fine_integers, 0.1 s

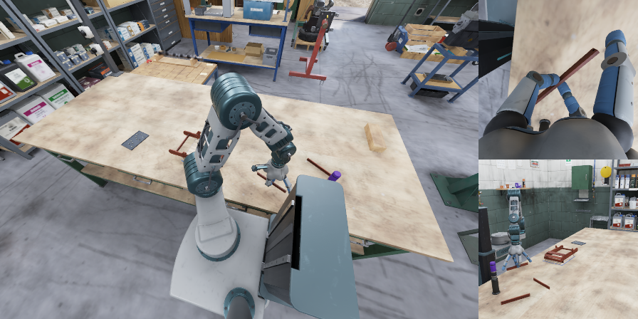R -98 -313 76, 0 0 -100, -41 -91 0, 1, tips 0 -10 158, 107 0 151, 0 10 158, -107 0 151. Base. Head -75 54. Camera -41 92 778, 15 -57 -81, -97 -26 0
-9847,-31309,7643,-30708,6534,-20,81,0,-974,15809,10696,0,15118,0,1007,15835,-10663,0,15104,0,0,0,-13097,9417

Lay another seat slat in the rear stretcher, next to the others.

-7383,-32548,8549,-30223,8445,72,0,0,-365,15568,10688,0,15124,0,21,15340,-10685,0,15073,-27,0,6,-13092,9416
